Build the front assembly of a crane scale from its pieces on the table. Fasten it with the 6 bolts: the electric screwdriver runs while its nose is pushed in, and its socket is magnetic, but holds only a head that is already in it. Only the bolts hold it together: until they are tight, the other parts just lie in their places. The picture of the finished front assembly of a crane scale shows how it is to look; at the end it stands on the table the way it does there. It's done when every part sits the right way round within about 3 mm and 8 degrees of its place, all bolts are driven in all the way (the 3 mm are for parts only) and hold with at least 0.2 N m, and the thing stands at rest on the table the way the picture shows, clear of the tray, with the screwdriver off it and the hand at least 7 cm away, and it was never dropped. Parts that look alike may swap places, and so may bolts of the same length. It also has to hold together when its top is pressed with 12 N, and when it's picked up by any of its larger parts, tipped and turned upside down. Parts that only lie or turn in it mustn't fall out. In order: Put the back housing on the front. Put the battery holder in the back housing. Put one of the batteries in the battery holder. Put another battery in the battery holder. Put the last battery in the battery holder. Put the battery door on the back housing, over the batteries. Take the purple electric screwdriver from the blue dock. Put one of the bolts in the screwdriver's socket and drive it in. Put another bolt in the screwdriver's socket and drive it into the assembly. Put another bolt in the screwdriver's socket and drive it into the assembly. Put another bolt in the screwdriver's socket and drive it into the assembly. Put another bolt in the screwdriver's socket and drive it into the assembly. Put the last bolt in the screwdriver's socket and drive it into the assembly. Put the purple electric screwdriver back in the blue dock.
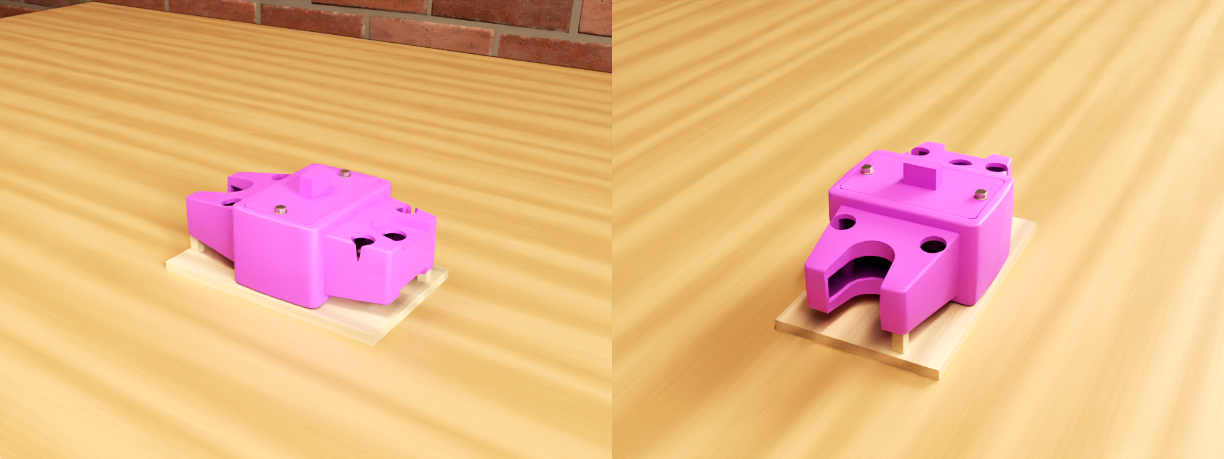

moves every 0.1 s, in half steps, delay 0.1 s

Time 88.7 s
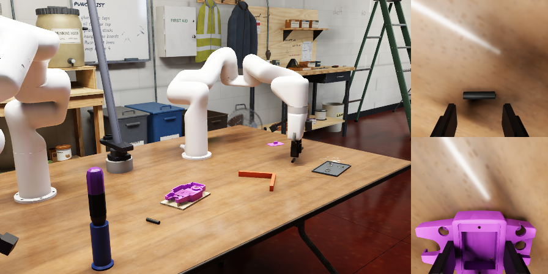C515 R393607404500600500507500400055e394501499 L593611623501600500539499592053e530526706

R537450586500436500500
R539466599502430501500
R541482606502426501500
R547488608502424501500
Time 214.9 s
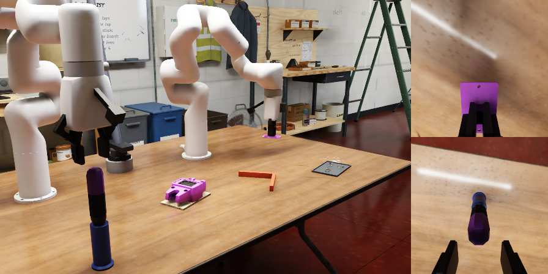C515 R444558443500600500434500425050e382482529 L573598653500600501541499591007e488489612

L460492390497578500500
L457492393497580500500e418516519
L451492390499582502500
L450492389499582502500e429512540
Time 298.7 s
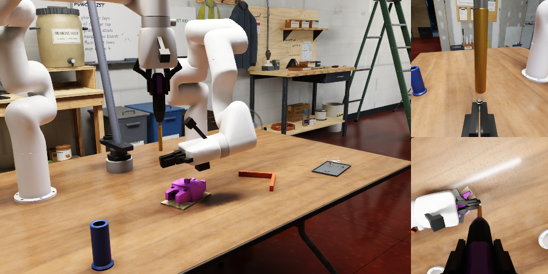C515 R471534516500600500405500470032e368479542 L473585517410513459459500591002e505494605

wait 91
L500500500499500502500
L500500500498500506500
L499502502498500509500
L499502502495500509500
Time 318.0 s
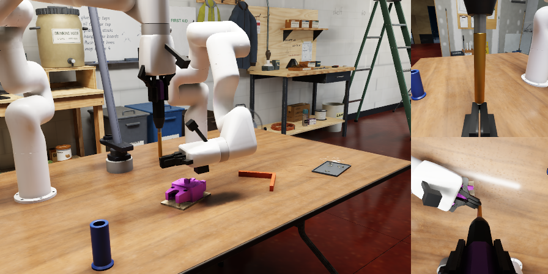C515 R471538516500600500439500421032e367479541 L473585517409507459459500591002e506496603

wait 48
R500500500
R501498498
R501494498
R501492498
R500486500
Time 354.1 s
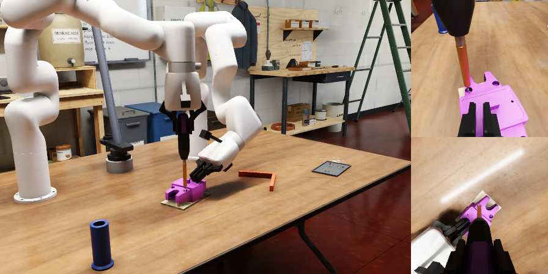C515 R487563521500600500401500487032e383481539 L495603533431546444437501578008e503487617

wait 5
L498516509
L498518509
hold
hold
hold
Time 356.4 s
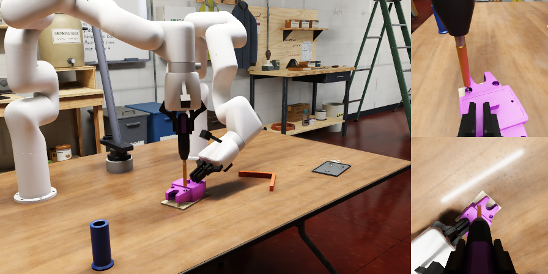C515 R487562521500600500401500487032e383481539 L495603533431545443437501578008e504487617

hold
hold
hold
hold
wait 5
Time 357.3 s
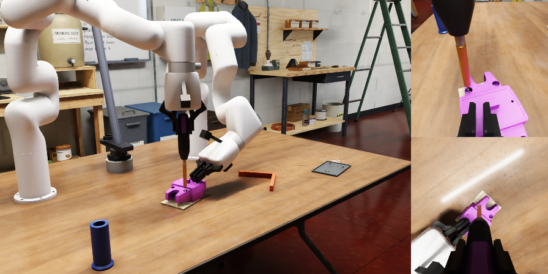C515 R487562521500600500401500487032e383481539 L495603533431545443437501578008e504487617

hold
hold
hold
hold
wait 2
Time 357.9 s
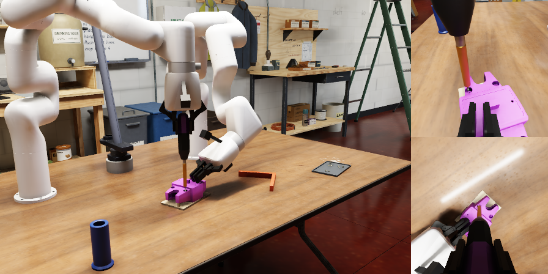C515 R487562521500600500401500487032e383481539 L495603533431545444437501578008e504487617

hold
hold
hold
hold
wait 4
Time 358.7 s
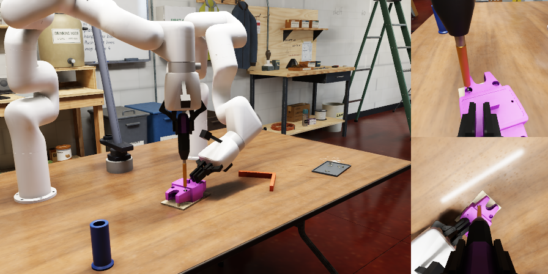C515 R487562521500600500401500487032e383481539 L495603533431545444437501578008e504487617

hold
hold
hold
hold
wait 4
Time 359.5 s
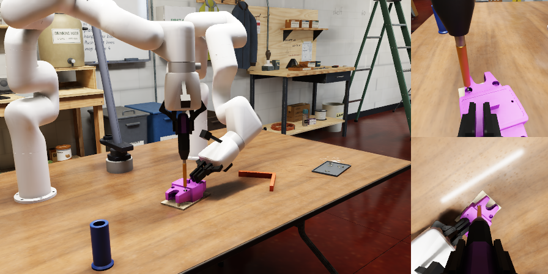C515 R487562521500600500401500487032e383481539 L495603533431545444437501578008e504487617

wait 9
R499502502
R500504503
R500506503
R500504500
R498506499
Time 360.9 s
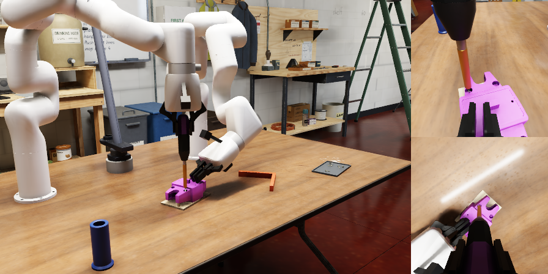C515 R487564521500600500401500487032e383481539 L495603533431545444437501578008e504487617

R500504500
R500502500
R500502500
R500504500
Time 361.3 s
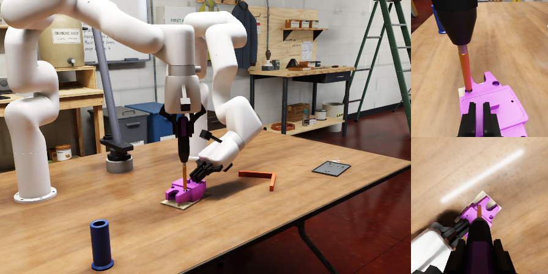C515 R487565521500600500401500487032e383481539 L495603533431545444437501578008e504487617

R500506500
hold
hold
hold
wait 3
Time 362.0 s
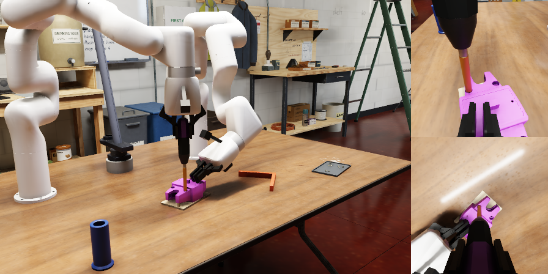C515 R487566521500600500401500487032e384481539 L495603533431545444437501578008e504487617

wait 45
R503500500
hold
R504502501
R502502501
R499510502
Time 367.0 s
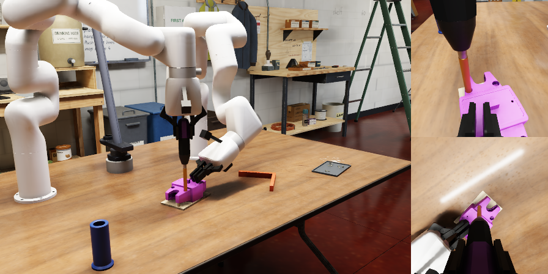C515 R487566521500600500401500487032e384482539 L495603533431545444437501578008e504487617

R494514500
R494516500
hold
R496512499
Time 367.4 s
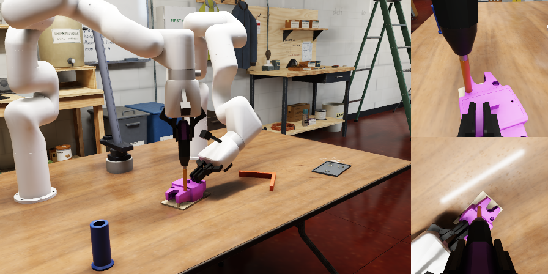C515 R487568521500600500401500487032e384482539 L495603533431545444437501578008e504487617

hold
hold
R496512499
hold
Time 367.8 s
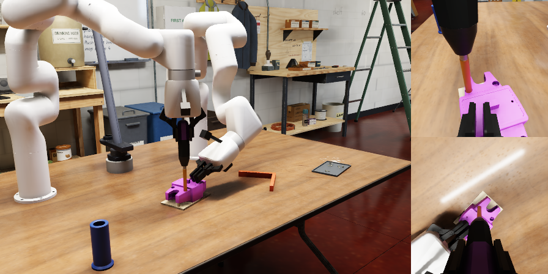C515 R487568521500600500401500487032e384482539 L495603533431545444437501578008e504487617

hold
hold
R497512500
hold
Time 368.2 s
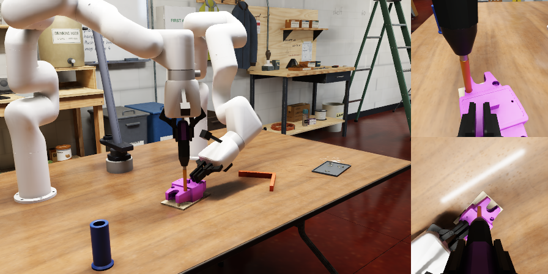C515 R487568521501600500401501487032e384482539 L495603533431545444437501578008e504487617

hold
hold
R496512502
hold
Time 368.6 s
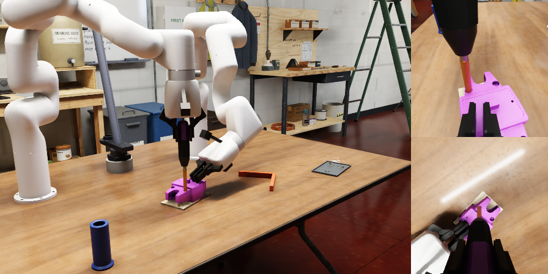C515 R487568521500600500401500487032e384482539 L495603533431545444437501578008e504487617

hold
R496512499
hold
hold
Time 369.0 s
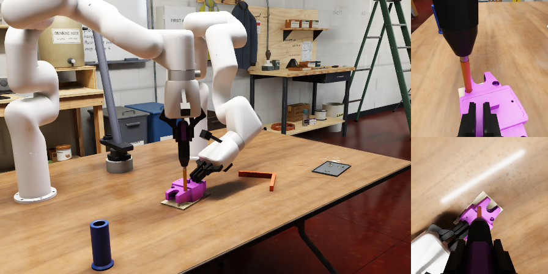C515 R487568521501600500401501487032e384482539 L495603533431545444437501578008e504487617

R497512500
hold
R497512500
hold
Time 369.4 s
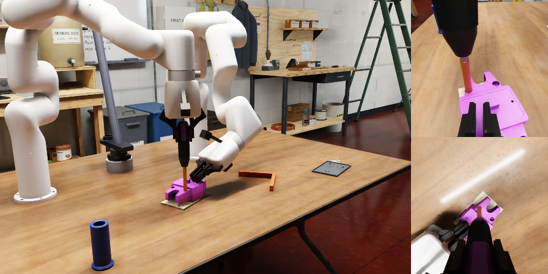C515 R487568521500600500401500487032e384482539 L495603533431545444437501578008e504487617

hold
hold
hold
hold
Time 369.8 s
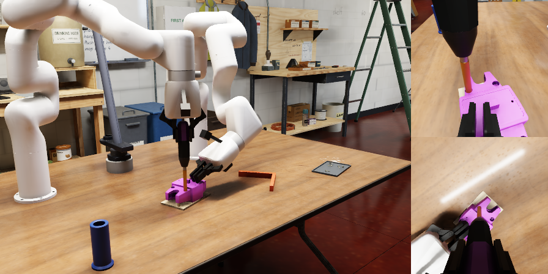C515 R487568521500600500401500487032e384482539 L495603533431545444437501578008e504487617

R496512502
hold
hold
R496512499
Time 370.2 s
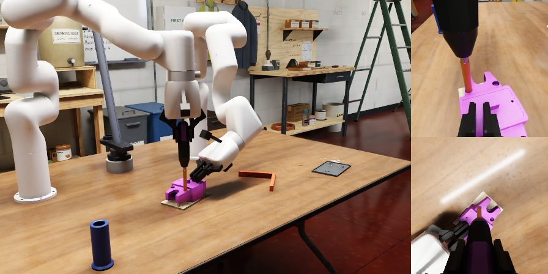C515 R487568521501600499401501487032e384482539 L495603533431545444437501578008e504487617

hold
hold
hold
R497512500
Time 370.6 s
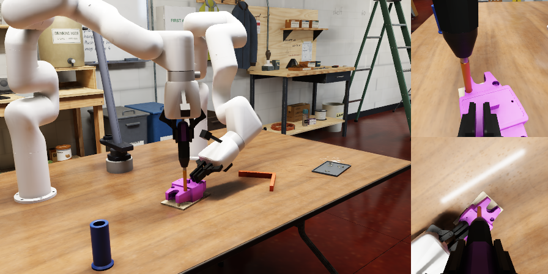C515 R486568521501600500401501487032e384482539 L495603533431545444437501578008e504487617

hold
R497512500
hold
R496512499
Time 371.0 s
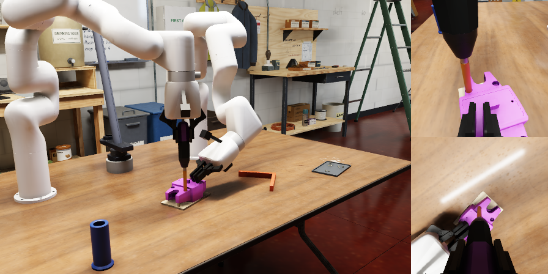C515 R487569521500600500401500487032e384482539 L495603533431545444437501578008e504487617

hold
R496512499
R496512499
hold
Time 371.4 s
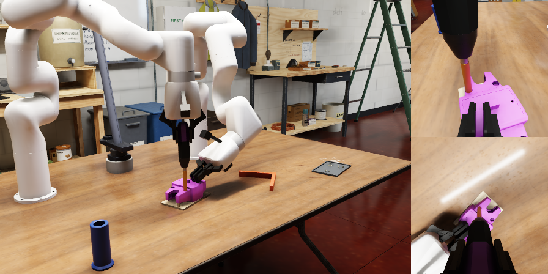C515 R487569521501600500401501487032e384482539 L495603533431545444437501578008e504487617

R497512500
hold
hold
hold
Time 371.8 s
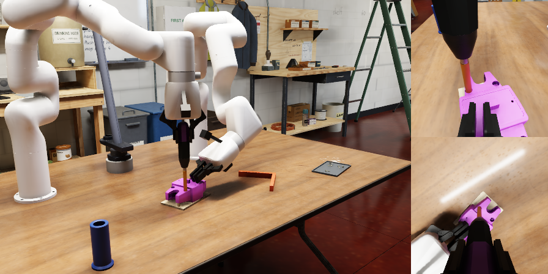C515 R487569521500600500401500486032e384482539 L495603533431545444437501578008e504487617

R497512500
R497508500
R500502500
R500500500
hold
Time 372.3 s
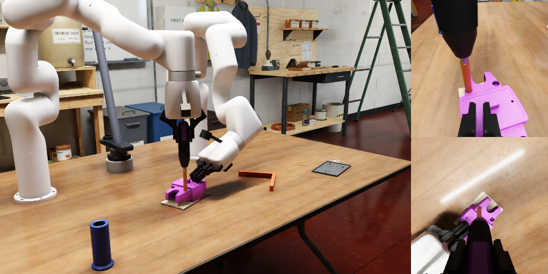C515 R487568521500600500401500487032e384482539 L495603533431545444437501578008e504487617

R498504499
hold
hold
hold
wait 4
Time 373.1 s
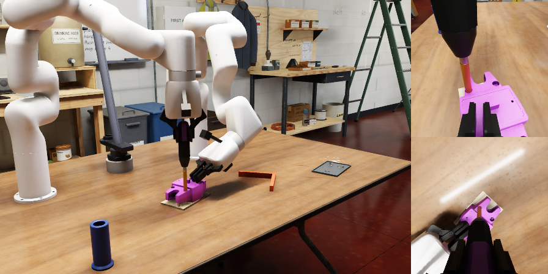C515 R487568521500600500401500487032e384482539 L495603533431545444437501578008e504487617

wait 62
R500502500
hold
R501496498
R501488498
R500478500 L498516506
R500466500 L499510504
R501456498 L500502503
R500452500 L500492503
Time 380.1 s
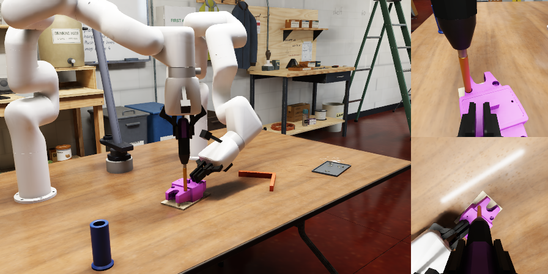C515 R487565521500600500401500487032e384481539 L495603533431546444437501578008e503487617

R496432502 L509476508
R485412505 L522460514500500497500
R464408511 L549456529502502491500
R442418519 L570460544504504485500
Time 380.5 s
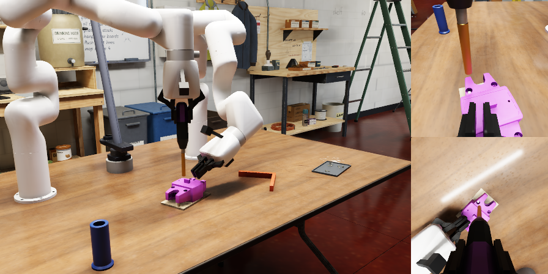C515 R485552521500600500401500487032e380481540 L497598535432547444437501578008e503485622

R427430524 L591468551506506481500
R424440527 L604480554507508477500
R435456521500500503500 L606494551509508474500
R450470515e458500503 L612502550511508472500
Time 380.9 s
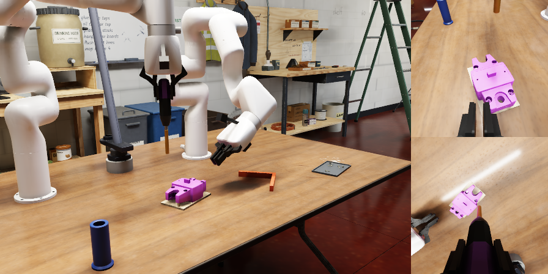C515 R472537526501600500401501487032e367479545 L514592545437557448440506580008e503482632

R468482507 L610508549512512471500
L610508546510512469500
L609510545510512469500
L610510546513514469500
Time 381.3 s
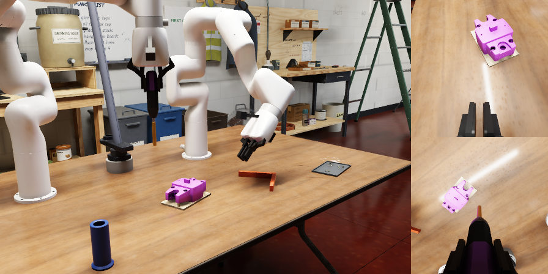C515 R465533528499600500401499487032e360479545 L536593555447573457448512584008e505482634

R500496500 L612512548514514468500
L609510545514514468500
L613510546516514469500e516510472
L607508541516516472500
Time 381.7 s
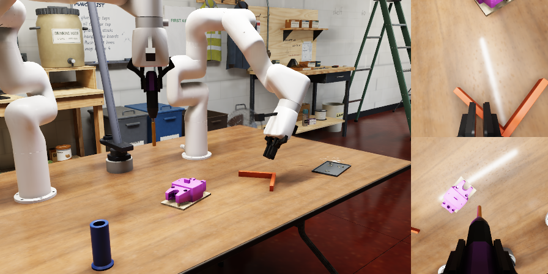C515 R465533528499600500401499487032e361479545 L559595565461586468459515590008e508483631

L607512544516516472500
L610512546516516472500
L609512548515516473500
L613512549516514475500
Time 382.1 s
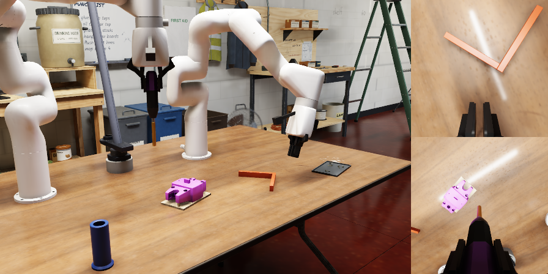C515 R465533528499600500401499487032e361479545 L581597574476595481472512595008e512486625

L613516549515514476500
L606518545515514479500
L602532544514512480500
L588546538511510483500e542542460
